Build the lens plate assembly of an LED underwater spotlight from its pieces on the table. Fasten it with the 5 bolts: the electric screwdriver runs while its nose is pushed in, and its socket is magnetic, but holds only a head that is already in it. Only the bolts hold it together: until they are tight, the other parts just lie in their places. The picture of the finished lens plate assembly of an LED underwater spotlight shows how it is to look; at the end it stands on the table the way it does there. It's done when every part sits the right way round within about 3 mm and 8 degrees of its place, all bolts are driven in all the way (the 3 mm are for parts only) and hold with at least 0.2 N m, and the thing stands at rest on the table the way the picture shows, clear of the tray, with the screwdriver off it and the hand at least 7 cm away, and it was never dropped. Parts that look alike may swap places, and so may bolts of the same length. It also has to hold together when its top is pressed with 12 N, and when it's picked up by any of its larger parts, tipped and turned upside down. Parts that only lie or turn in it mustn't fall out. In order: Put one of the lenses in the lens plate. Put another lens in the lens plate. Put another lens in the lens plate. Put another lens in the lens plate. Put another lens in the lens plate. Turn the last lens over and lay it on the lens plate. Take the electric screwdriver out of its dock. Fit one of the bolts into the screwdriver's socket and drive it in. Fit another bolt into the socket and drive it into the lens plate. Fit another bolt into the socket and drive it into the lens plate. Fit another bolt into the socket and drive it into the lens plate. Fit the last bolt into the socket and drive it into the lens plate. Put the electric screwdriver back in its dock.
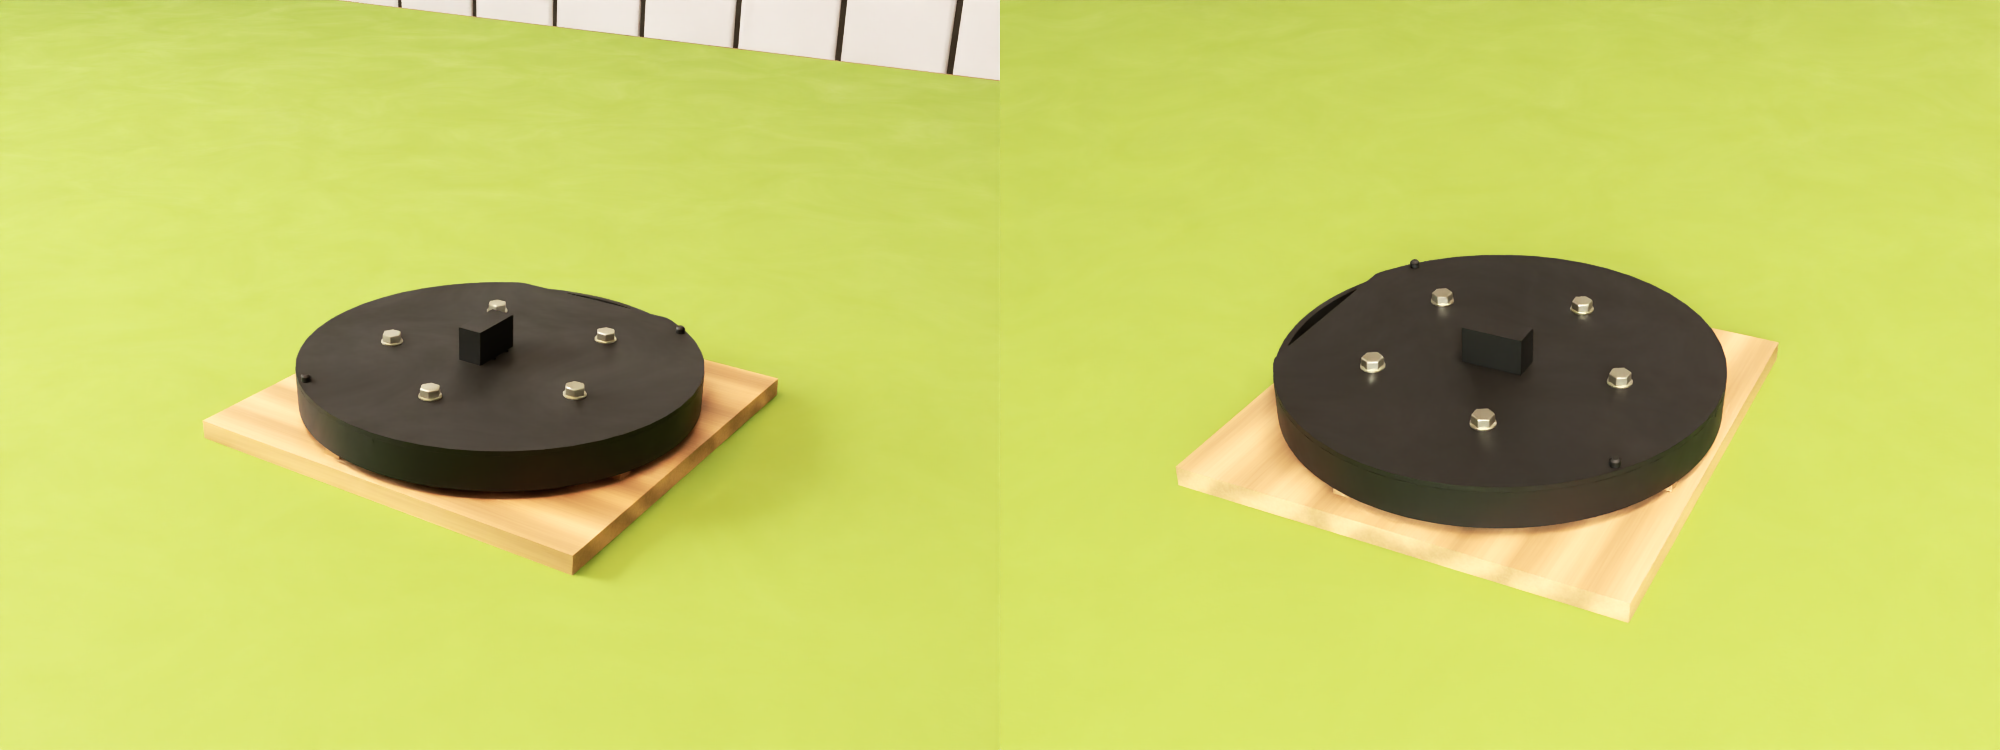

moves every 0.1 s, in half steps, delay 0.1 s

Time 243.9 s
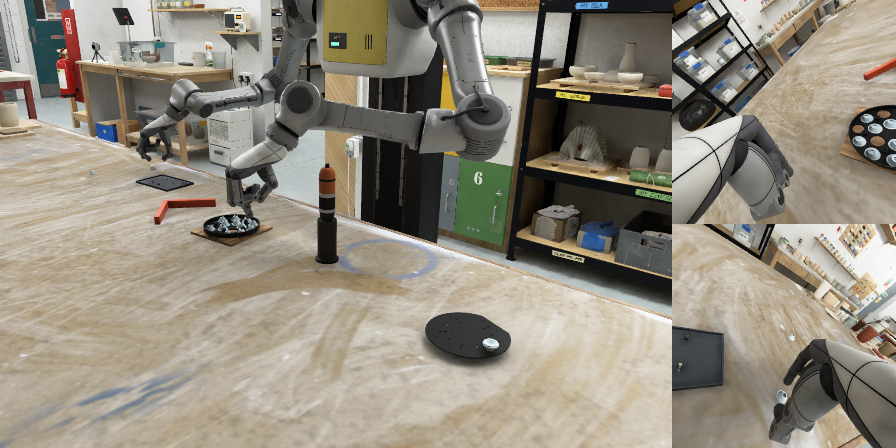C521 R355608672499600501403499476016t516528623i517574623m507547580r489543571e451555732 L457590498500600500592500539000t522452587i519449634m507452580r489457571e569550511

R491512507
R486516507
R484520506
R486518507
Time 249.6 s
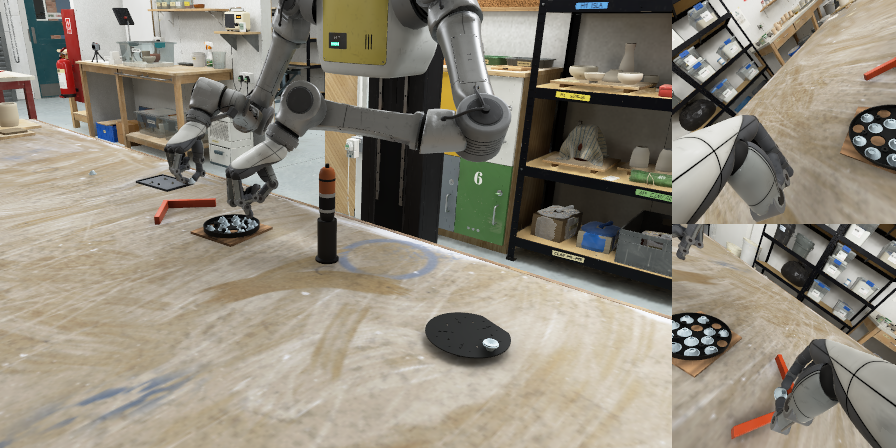C521 R410598573506600494446498416004t517536622i518565623m507548573r489545565e434575682 L457590498500600500592500539000t522452587i519449634m507452580r489457571e569550511

R550508421497482497500
R547510424497484497500
R543510429496484498500
R539508438496486498500
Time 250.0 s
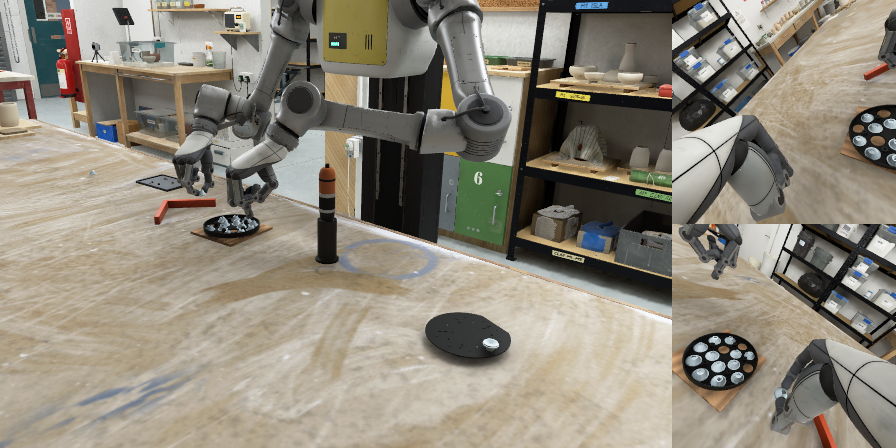C521 R420601557509599494457498410004t517536622i518565623m507548573r489545565e433576668 L457590498500600500592500539000t522452587i519449634m507452580r489457571e569550511

R534506445498488499500
R531508452498490499500
R524516463498492499500
R519522471498494499500
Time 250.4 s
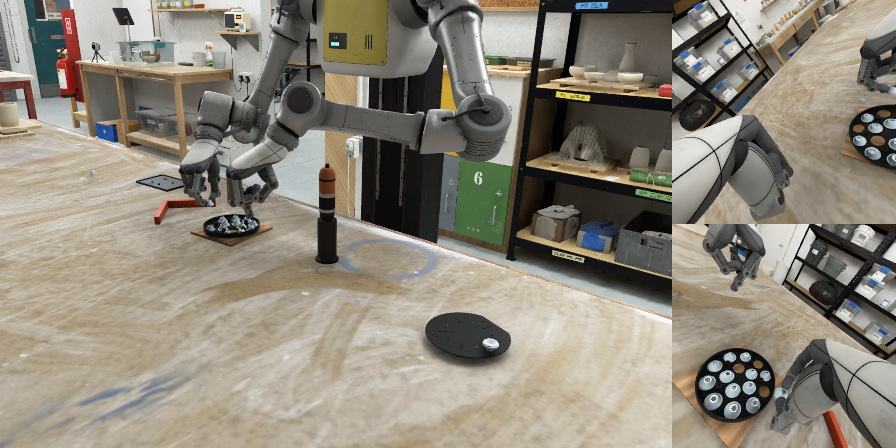C521 R427603546510599494464498407004t517536622i518565623m507548573r489545565e434576659 L457590498500600500592500539000t522452587i519449634m507452580r489457571e569550511

R512526481
R507522488
R505518493
R503512497
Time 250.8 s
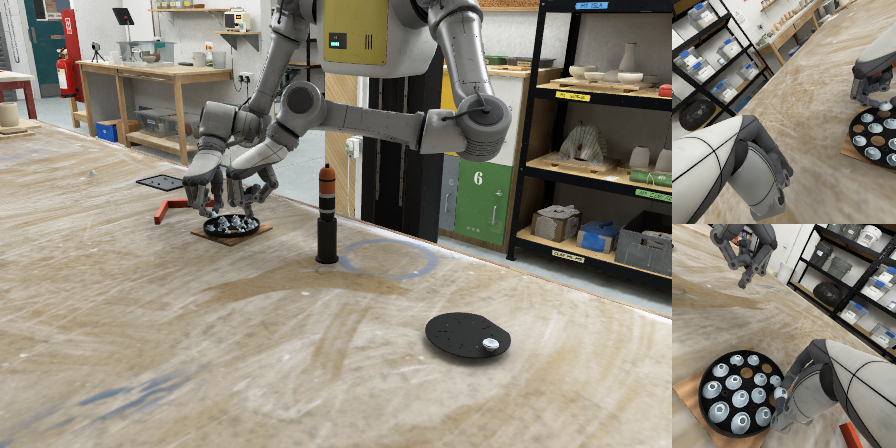C521 R429608543510599494466498406004t517536622i518565623m507548573r489545565e436577656 L457590498500600500592500539000t522452587i519449634m507452580r489457571e569550511

R502506501
hold
hold
hold
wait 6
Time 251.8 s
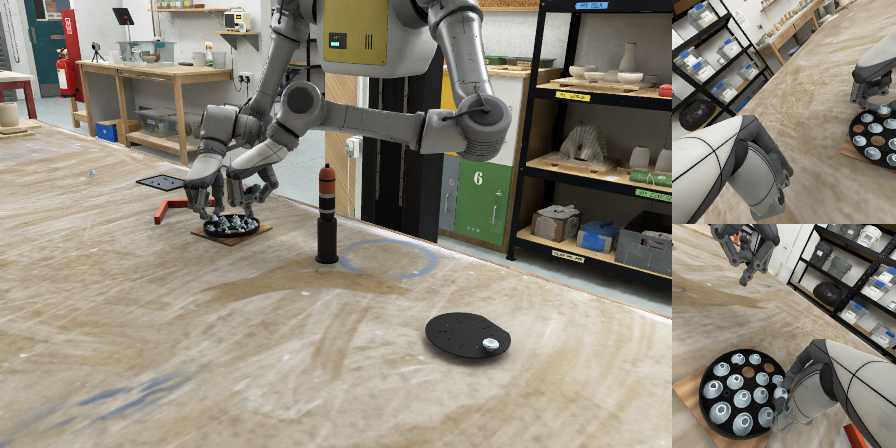C521 R429609543510599494465497406004t517536622i518565623m507548573r489545565e437577656 L457590498500600500592500539000t522452587i519449634m507452580r489457571e569550511

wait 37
R499500502
hold
R497502501
R497504501
R499504502
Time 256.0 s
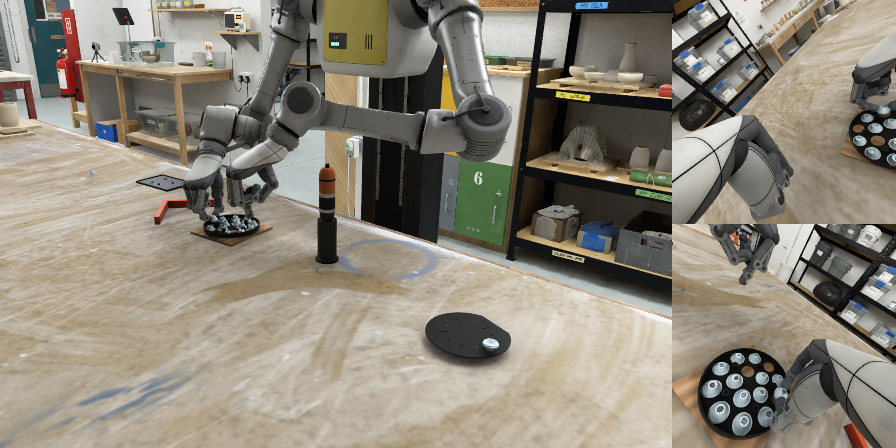C521 R428610543510599494465498406004t517536622i518565623m507548573r489545565e436577656 L457590498500600500592500539000t522452587i519449634m507452580r489457571e569550511

R501504503
hold
R501502503
hold
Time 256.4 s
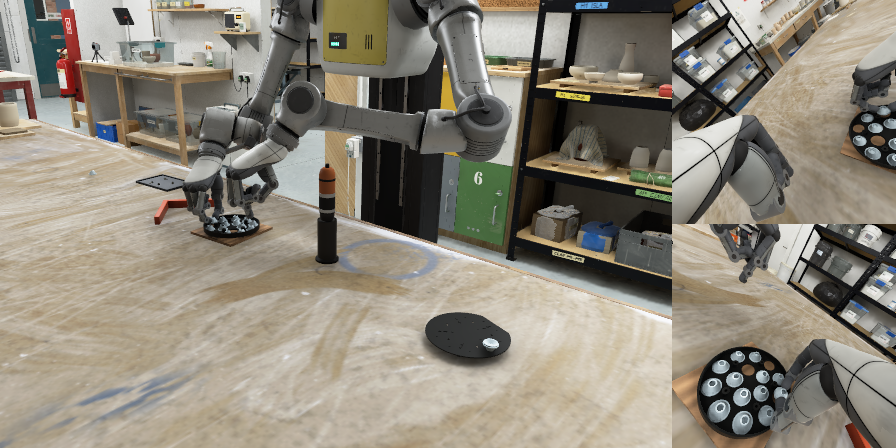C521 R428611543510599494465497406004t517536622i518565623m507548573r489545565e437577656 L457590498500600500592500539000t522452587i519449634m507452580r489457571e569550511

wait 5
R499500502
hold
hold
hold
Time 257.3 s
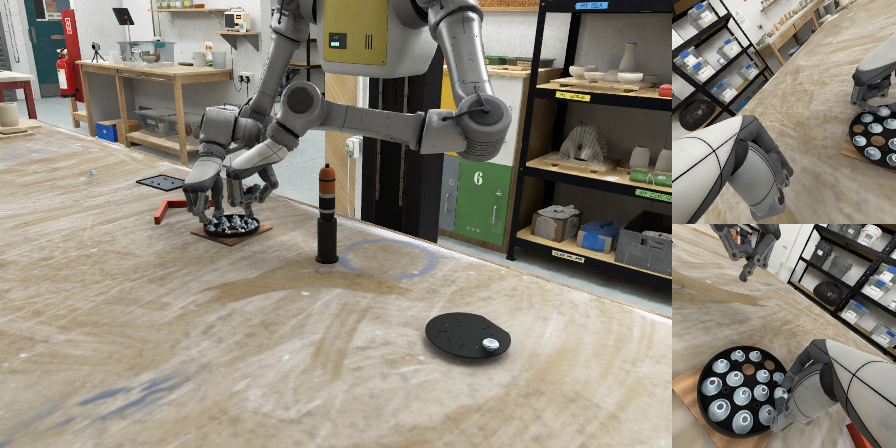C521 R428611543510599494465497406004t517536622i518565623m507548573r489545565e437577657 L457590498500600500592500539000t522452587i519449634m507452580r489457571e569550511

Rt500501500i500499500m500500501r500500501
Rt500498500i500502500m500500502r500499503
Rt499495500i499505500m499501504r500499506
Rt499494500i499506500
R501498503t499494500m500500502
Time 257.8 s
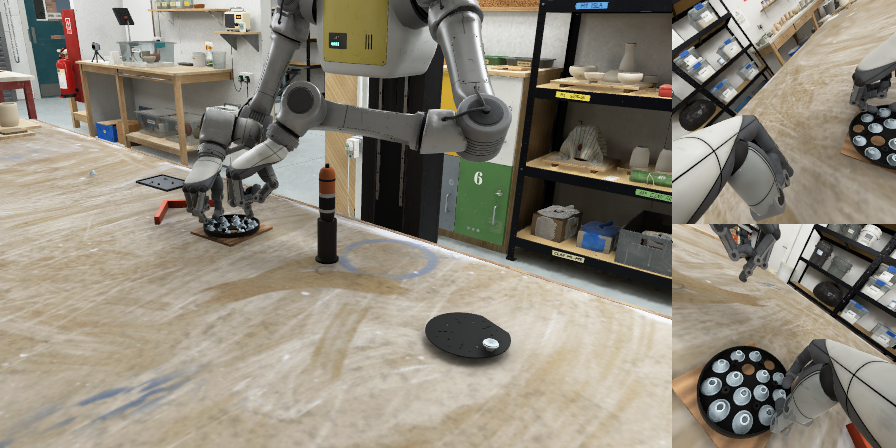C521 R428611543510599494465497406010t517533622i518570623m506548577r489544570e437577656 L457590498500600500592500539000t522452587i519449634m507452580r489457571e569550511

Rm500500502
Rt499496501m500499503
hold
R499496502
R499490502
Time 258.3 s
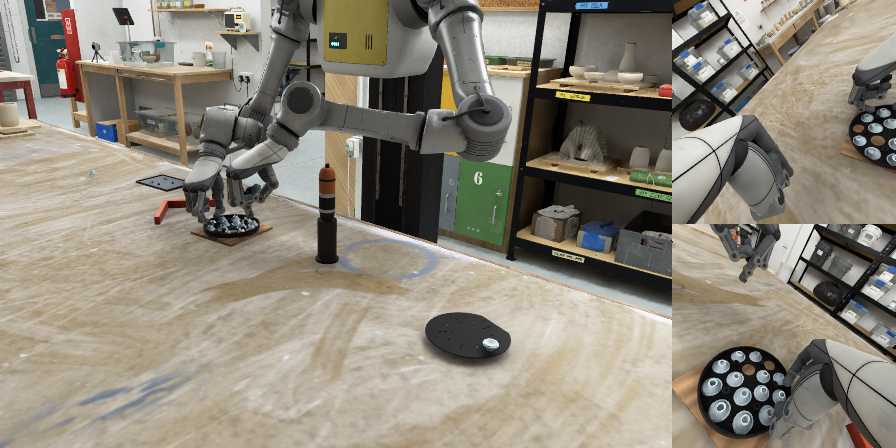C521 R428611543510599494465498406013t516530622i518572623m507547580r489544571e437577656 L458590498500600500592500539000t522452587i519449634m507452580r489457571e569550511

R500482504
R504474506t500498500i500501500
R507472509i500503500
R509474510
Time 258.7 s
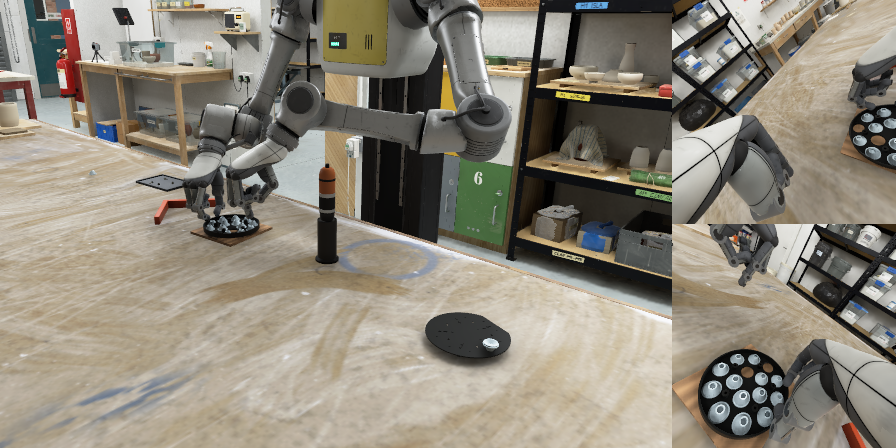C521 R429607543510599494465497406016t516527623i518572623m506547580r489544571e436577657 L457590498500600500592500539000t522452587i519449634m507452580r489457571e569550511

R509478510
R509482510
R510484508
R508488508
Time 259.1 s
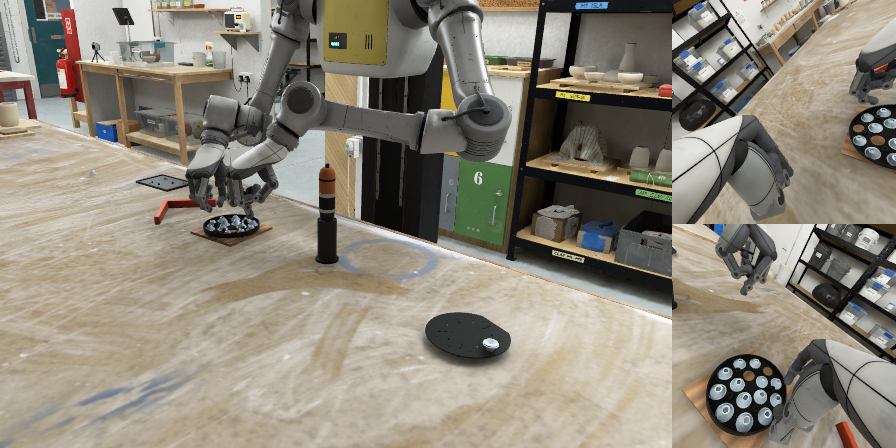C521 R431603545510599493465497406018t516527622i518575623m506547580r489544571e436577657 L457590498500600500592500539000t522452587i519449634m507452580r489457571e569550511

R506492507
R503496503
hold
hold
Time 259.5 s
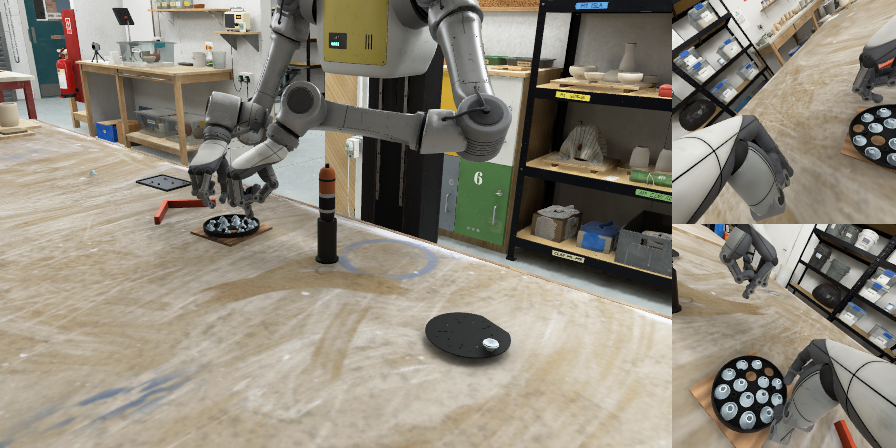C521 R431602546510599494465497406018t516527622i518575623m506547580r489544571e436577658 L457590498500600500592500539000t522452587i519449634m507452580r489457571e569550511

hold
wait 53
R498498506
R491496511500502500500e488496508
R480494522500504500500
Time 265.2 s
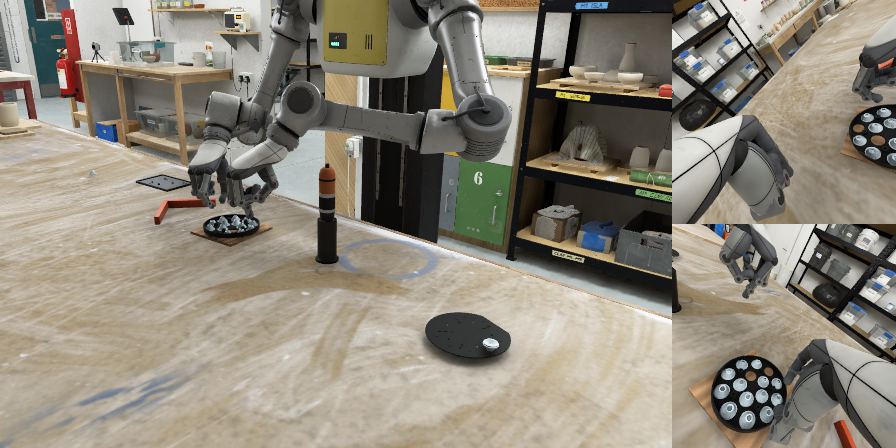C521 R431602546510599494465498406018t516527622i518575623m506547580r489544571e436577658 L457590498500600500592500539000t522452587i519449634m507452580r489457571e569550511

R470494531500506500500
R459492541502510501500
R451488551501512503500
R442488560501512503500
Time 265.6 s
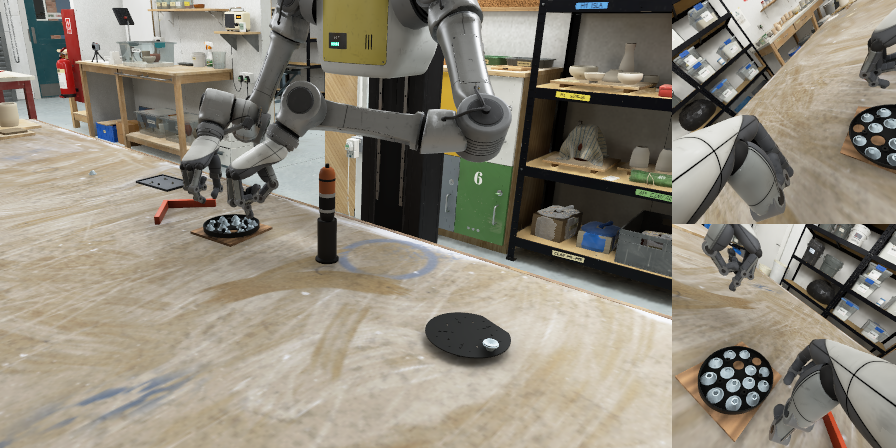C521 R422600554509599494459498409018t516527622i518575623m506547580r489544571e433576665 L457590498500600500592500539000t522452587i519449634m507452580r489457571e569550511

R435488568501514503500
R429486572502516501500
R429486570502516501500
R430486568501514503500
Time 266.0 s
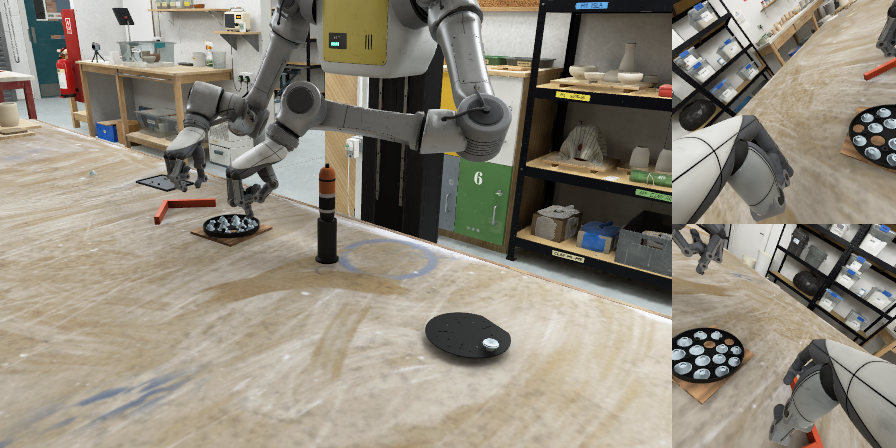C521 R408598568507600493450498414018t516527622i518575623m506547580r489544571e430574677 L457590498500600500592500539000t522452587i519449634m507452580r489457571e569550511

R432486569501514503500
R430488568503516503500
R428490568504516502500
R429490566504516502500
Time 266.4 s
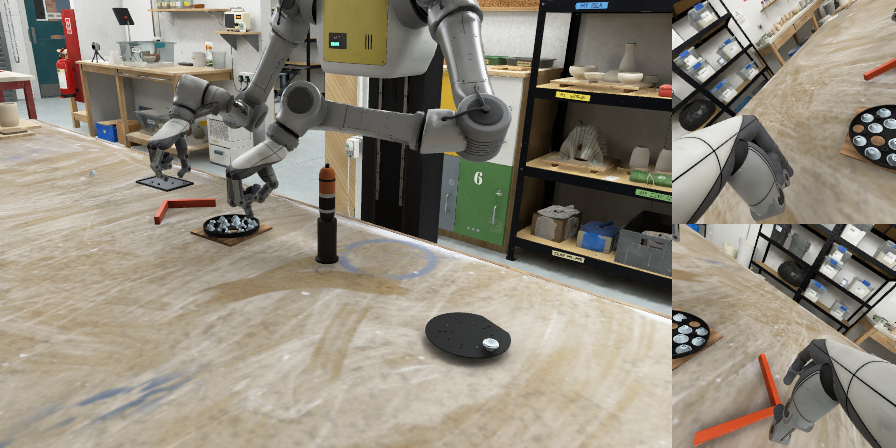C521 R393595583505600494441498420018t516527622i518575623m506547580r489544571e427570688 L457590498500600500592500539000t522452587i519449634m507452580r489457571e569550511

R428490568501516503500
R430488568501516503500
R430488568503516503500
R430492568503516503500
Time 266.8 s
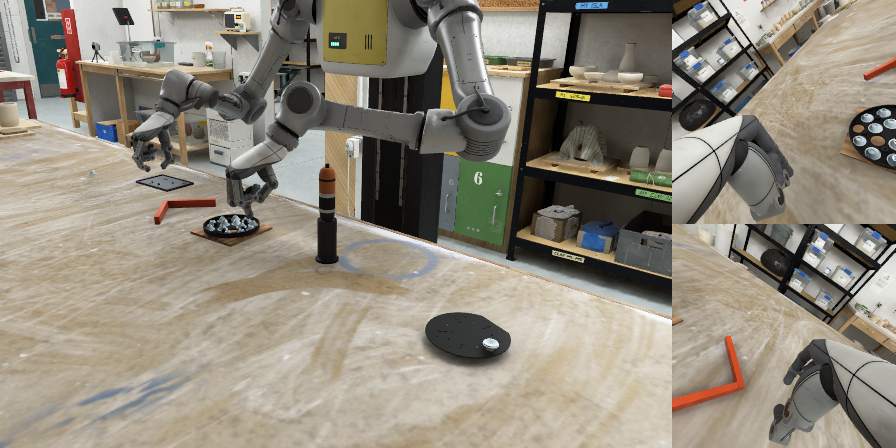C521 R378593597503600495432498427018t516527622i518575623m506547580r489544571e425565698 L457590498500600500592500539000t522452587i519449634m507452580r489457571e569550511

R429500570502514501500
R428506574502514501500
R430508573503516503500e493476536
R432510574503516503500
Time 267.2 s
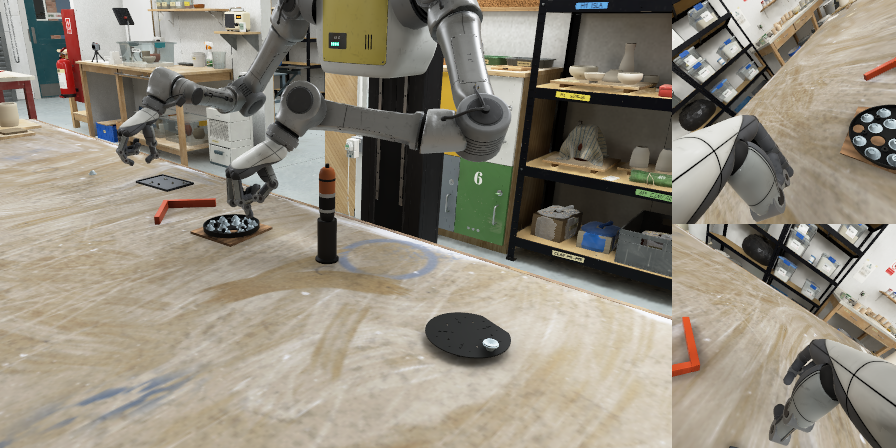C521 R362594612502600496424499435018t516527622i518575623m506547580r489544571e424560706 L457590498500600500592500539000t522452587i519449634m507452580r489457571e569550511

R431510571503516503500
R432512569502516501500
R432510569502516501500
R433508567503516503500
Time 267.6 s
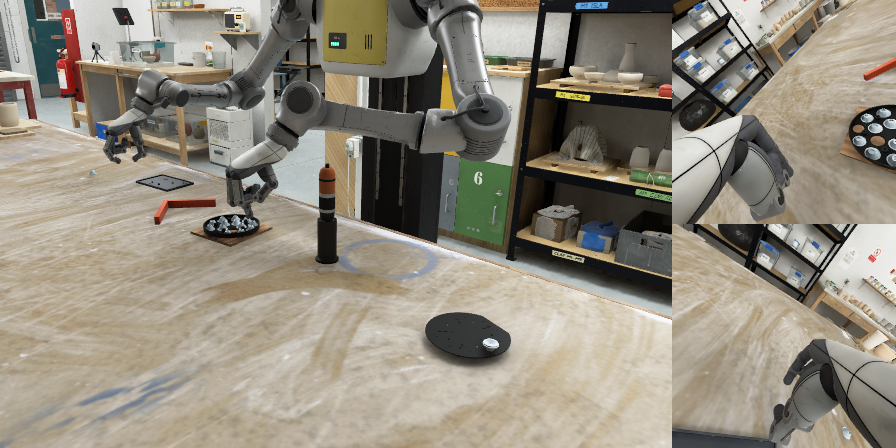C521 R347597626502600497417500444018t516527622i518575623m506547580r489544571e423556711 L457590498500600500592500539000t522452587i519449634m507452580r489457571e569550511

R432506569503516503500
R432506569503516503500
R435506566504514502500
R440506561504514502500
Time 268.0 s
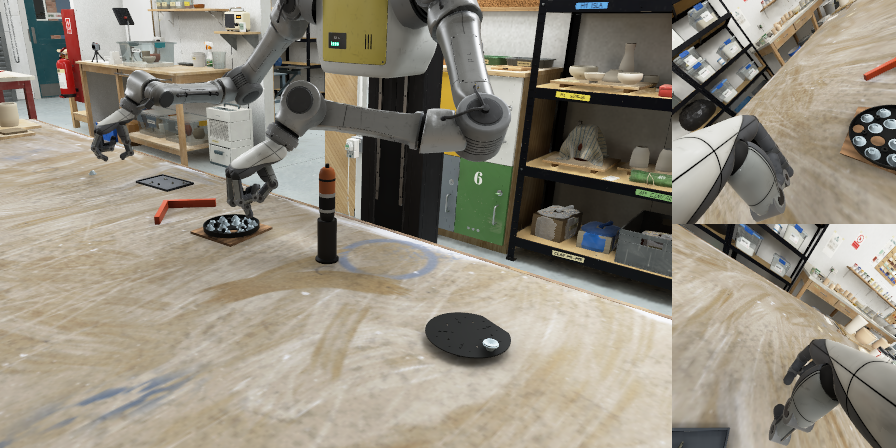C521 R333599641500600499412500453018t516527622i518575623m506547580r489544571e420553713 L457590498500600500592500539000t522452587i519449634m507452580r489457571e569550511

R443504554501514503500
R447504549501512503500
R453504545501510503500
R460508538503508503500
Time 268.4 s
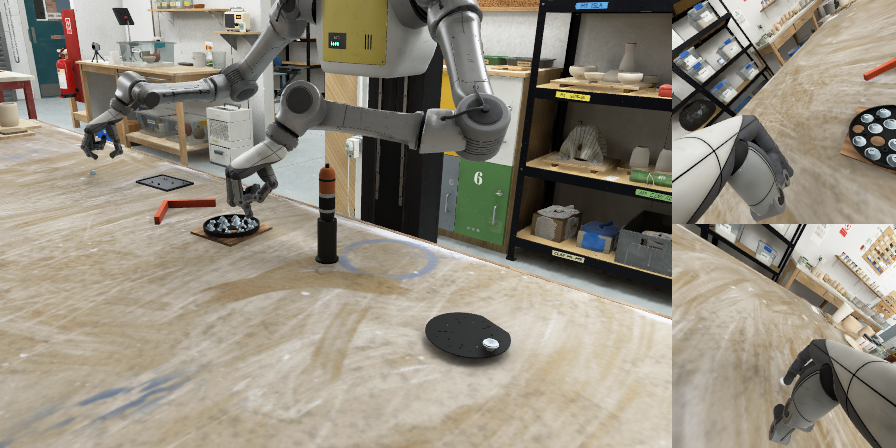C521 R321601651500600499408500461018t516527622i518575623m506547580r489544571e417550713 L457590498500600500592500539000t522452587i519449634m507452580r489457571e569550511

R469514528503506503500
R478518517
R485522509
R491520505
